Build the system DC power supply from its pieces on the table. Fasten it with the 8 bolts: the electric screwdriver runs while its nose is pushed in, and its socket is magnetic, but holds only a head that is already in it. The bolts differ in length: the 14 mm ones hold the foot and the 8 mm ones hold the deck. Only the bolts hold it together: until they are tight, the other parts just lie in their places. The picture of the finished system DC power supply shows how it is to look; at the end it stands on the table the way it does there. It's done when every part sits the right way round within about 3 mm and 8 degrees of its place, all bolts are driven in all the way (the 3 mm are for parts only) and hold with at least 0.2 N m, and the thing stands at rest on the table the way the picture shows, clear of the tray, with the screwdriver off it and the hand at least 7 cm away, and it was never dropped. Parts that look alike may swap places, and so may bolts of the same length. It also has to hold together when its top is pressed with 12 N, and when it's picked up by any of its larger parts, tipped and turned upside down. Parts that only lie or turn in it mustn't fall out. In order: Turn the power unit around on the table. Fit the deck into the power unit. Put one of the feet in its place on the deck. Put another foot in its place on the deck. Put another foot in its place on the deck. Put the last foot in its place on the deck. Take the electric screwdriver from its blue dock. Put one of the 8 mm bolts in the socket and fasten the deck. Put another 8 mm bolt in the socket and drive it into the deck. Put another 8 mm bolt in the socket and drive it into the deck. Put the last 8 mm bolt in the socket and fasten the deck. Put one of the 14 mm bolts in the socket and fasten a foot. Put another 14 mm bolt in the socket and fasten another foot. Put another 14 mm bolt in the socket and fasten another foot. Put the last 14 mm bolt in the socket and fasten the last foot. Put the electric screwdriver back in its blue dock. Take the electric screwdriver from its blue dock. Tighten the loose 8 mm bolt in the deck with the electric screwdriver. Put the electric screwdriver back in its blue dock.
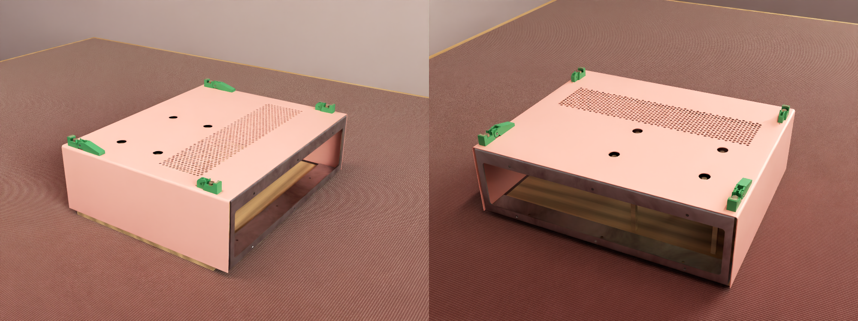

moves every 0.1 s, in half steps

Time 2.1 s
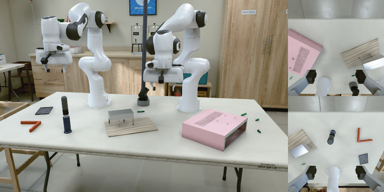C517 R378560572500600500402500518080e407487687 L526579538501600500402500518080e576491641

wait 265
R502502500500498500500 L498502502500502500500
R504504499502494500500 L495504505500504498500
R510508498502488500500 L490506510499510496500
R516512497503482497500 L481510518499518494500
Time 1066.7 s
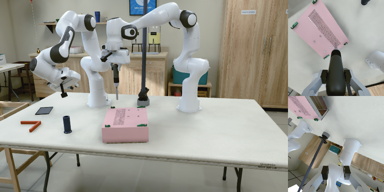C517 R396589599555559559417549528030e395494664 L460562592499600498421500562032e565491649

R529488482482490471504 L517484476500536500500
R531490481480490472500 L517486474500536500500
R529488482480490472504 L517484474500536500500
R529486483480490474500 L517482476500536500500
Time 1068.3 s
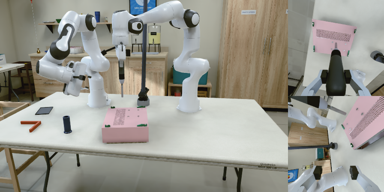C517 R422579586582540541480587456056e396495663 L469554577498600500482500598032e568491648

R528490488473496477504
R528488486473496477500
R526488486473496477500
R528488486473498477500 L500498500500502500500
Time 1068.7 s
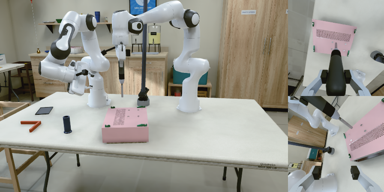C517 R428577583587534537496578437060e397495663 L469554577498600500482500598032e568491648

R530490487471498478500
R528488488471498480500
R528486488471498480500
R528488490471500480500
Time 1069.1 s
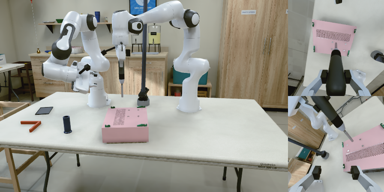C517 R434574580591527531509561422060e397495663 L469554577498600500483500599032e568491648

R528488490471500480500
R527488490469500480500
R526488488469502480500
R528486488470502482500
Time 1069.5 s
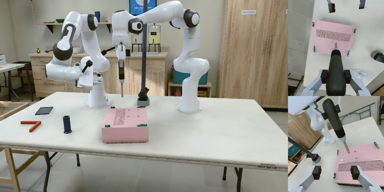C517 R440572578595520525516539409060e398494663 L469554577498600500483500599032e568491648

R528486490470502482500
R528488490470502482500
R526488488470504482500
R526488488472504484500
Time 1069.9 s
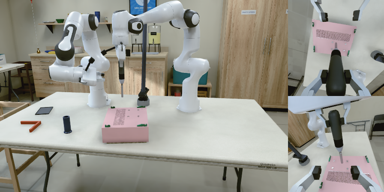C517 R446569575597514521518518403060e399494663 L469554577498600500483500599032e568491648

R523490491475504487500
R519492494479502490500
R513494495486502493500
hold
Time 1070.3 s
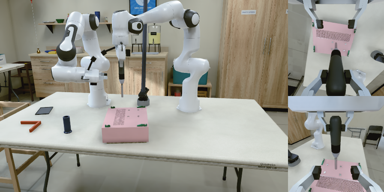C517 R450567574598509517517500401060e400494663 L469554577498600500483500599032e568491648

R502500500
R500498500500500500500
hold
R500500500
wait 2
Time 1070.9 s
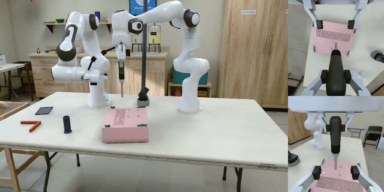C517 R450567574598509517517500401060e400494663 L469554577498600500483500599032e568491648

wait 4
R509500502
R519500504
R537498508
R549498510
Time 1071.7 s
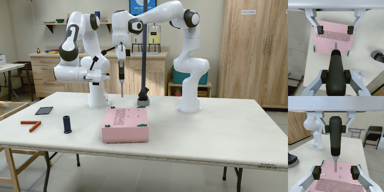C517 R453567574598509517517500401060e401494664 L469554577498600500483500599032e568491648

R555496511
R551498507
R540498506
R532498505
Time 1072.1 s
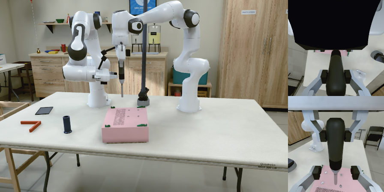C517 R465567576598509517517500401060e405493665 L469554577498600500483500599032e568491648

R528498506
R528500506
R524500505
R519500504
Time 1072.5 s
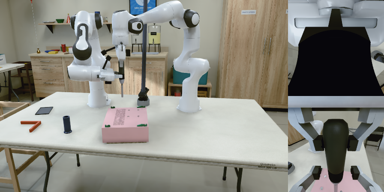C517 R470567577598509517517500401060e406492666 L469554577498600500483500599032e568491648

R511500502
R504500501
hold
R500500500500500500460
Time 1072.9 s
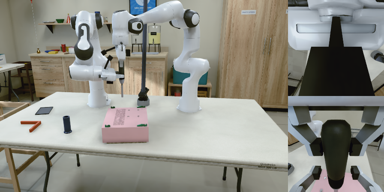C517 R472566578598509517517500401060e407492666 L469554577498600500483500599032e568491648

R500500500500500500460
R500500500500500500460
R500500500500500500460
R500500500500500500460
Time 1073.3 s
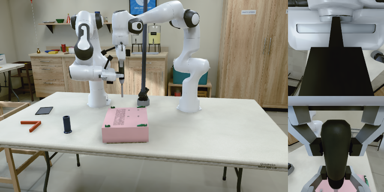C517 R472566578598509517517500401032e407492666 L469554577498600500483500599032e568491648

hold
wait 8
L500500500500500500528
hold
hold
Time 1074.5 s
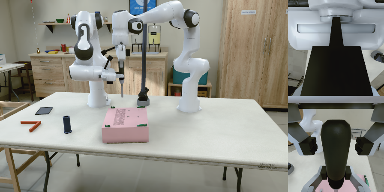C517 R472567578598509517517500401032e407492666 L469554577498600500483500599059e568491648

hold
hold
L500494500
L500482500
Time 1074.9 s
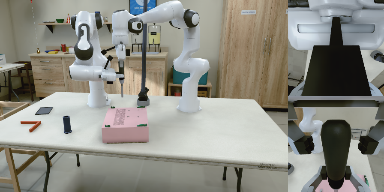C517 R472567578598509517517500401032e407492666 L469553577498600500483500599060e568491648

L500464502
L502448502
L508436500
L516432497
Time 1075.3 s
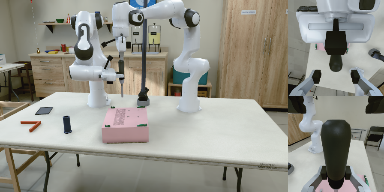C517 R472567578598509517517500401032e407492666 L471541578498600500483500599060e568490649

L539448492
L569474487
R492502500 L590490483
R479504498 L594492482
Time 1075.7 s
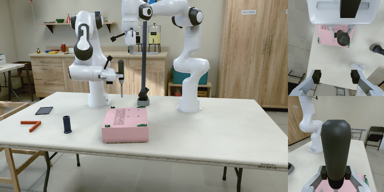C517 R471567578598509517517500401032e407492666 L486536575498600500483500599060e574488655

R457508491 L594496482
R435512483 L594498482
R413518478 L586498483
R402522474e453518471 L575496486
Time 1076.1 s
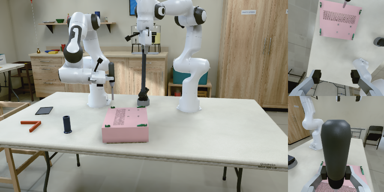C517 R459570575598509517517500401032e402494663 L503535571498600500483500599060e581487664

R399522477 L554496493
R398520483 L534496495
R397518487 L516498497
R397518487 L506500499
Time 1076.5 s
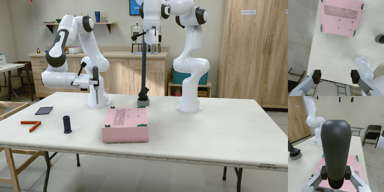C517 R437574571598509517517500401032e392498657 L511535570498600500483500599060e583487667

R396518492500502500500
R397516498
R398516502
R400518503
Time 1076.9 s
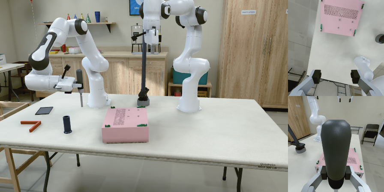C517 R411579570598509516516500401032e383502655 L512535570498600500483500599060e583487667

R399522505
R399522507
R414526510
R435530510
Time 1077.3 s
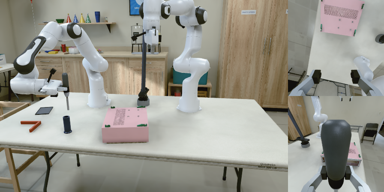C517 R392584572598509516516500401032e374508652 L512535570498600500483500599060e583487667

R462532506
R484528501
R500516500
R502506500
